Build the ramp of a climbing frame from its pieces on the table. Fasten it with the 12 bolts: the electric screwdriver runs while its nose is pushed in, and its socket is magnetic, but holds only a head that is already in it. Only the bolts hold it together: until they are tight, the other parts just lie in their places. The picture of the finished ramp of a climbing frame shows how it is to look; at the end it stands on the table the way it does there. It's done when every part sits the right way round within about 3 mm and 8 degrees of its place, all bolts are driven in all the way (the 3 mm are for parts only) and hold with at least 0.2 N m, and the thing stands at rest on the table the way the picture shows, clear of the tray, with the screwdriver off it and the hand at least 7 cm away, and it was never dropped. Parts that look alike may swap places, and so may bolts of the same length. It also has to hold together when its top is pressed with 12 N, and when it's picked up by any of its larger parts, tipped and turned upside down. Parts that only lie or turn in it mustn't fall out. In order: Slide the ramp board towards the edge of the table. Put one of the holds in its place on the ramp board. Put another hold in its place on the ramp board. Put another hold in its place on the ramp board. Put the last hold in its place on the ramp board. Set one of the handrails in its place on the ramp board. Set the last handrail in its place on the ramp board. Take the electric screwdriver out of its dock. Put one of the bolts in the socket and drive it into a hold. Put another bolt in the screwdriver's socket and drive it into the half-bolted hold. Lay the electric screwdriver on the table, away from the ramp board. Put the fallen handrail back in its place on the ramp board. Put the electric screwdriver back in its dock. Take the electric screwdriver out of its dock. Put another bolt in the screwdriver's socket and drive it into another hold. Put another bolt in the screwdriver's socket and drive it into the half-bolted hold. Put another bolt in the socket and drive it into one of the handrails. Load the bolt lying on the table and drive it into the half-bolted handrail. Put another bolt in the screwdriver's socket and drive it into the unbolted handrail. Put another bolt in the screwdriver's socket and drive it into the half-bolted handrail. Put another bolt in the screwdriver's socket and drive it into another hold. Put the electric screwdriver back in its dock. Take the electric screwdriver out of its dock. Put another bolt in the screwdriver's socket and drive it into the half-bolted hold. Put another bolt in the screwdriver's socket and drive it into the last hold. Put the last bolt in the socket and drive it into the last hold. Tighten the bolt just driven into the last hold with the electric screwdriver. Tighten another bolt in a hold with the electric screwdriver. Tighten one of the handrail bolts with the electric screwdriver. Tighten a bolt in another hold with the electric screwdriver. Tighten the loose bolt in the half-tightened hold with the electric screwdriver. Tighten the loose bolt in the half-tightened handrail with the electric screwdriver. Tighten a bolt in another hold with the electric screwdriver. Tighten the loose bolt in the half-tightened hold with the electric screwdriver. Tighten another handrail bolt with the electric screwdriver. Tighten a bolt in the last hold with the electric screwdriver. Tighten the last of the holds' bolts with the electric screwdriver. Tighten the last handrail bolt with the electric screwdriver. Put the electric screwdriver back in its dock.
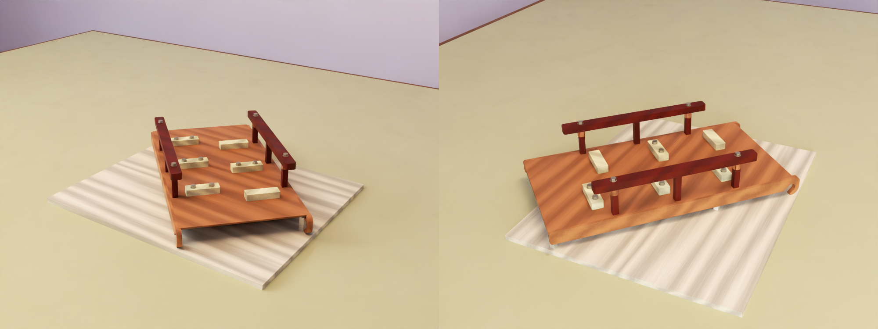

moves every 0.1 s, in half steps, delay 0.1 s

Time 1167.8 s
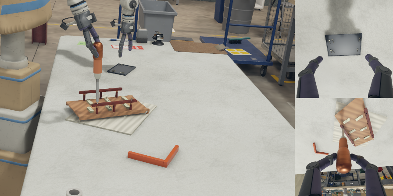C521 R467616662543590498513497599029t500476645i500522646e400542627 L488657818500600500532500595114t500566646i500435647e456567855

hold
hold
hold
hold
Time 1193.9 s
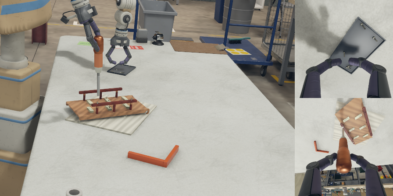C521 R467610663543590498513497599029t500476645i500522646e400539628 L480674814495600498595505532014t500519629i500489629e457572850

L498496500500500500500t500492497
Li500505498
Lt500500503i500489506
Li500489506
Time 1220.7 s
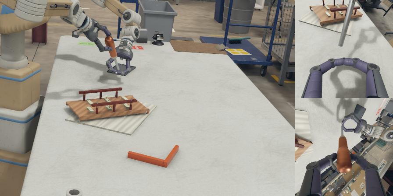C521 R473626729560556557492434574029t500476645i500522646e413575637 L480669763480565426403479508000t500506629i500494630e452597841

R496496501498492490500 Lt500499500
hold
hold
R498496498502500500500
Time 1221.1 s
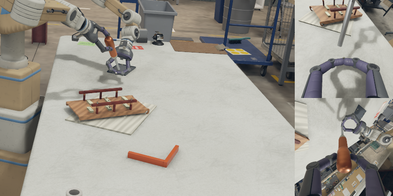C521 R473626729561553559483436575029t500476645i500522646e411578635 L480669763480565426403479508000t500506629i500494630e452597841

Li500505496
hold
Ri500466483
R496496501
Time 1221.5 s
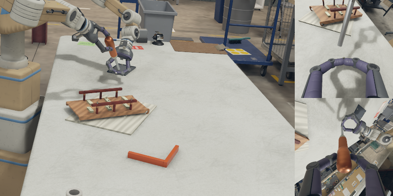C521 R473626729561553560483435574029t500476645i500522646e410578635 L480669763480565426403479508000t500506629i500494630e452597841

hold
hold
hold
hold
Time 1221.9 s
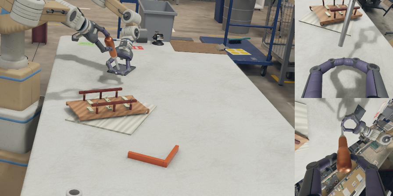C521 R473626729561553560484435574029t500476645i500522646e410578635 L480669763480565426403479508000t500506629i500494630e452597841

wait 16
Rt500523491
hold
hold
hold
hold
hold
hold
Lt500499501
hold
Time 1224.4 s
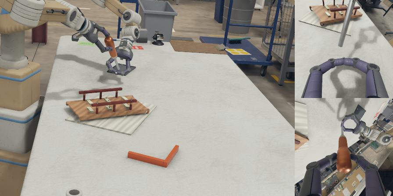C521 R473626729561553560484435574029t500476645i500522646e410578635 L480669763480565426403479508000t500506629i500494630e452597841

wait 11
R498494498
R497492496
R496486491
R492474479498500500500
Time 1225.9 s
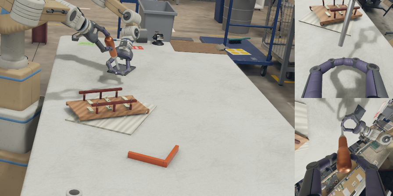C521 R473625729561553560484435574029t500476645i500522646e410578635 L480669763480565426403479508000t500506629i500494630e452597841

R491460463496498501500
R490452447490498500500e482444469
R490452435484496501500
R491454430478494502500 L498496502502502498500
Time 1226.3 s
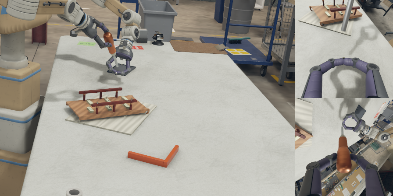C521 R471619722560555558483438576029t500476645i500522646e408571630 L480669763480565426403479508000t500506629i500494630e452597841

R495458430474492503500 L498496509502506491500
R495460432472492503500 L499494525506516480500
R493462432472492503500 L499494539510528468500
R491464432472492503500 L502494553514540457500
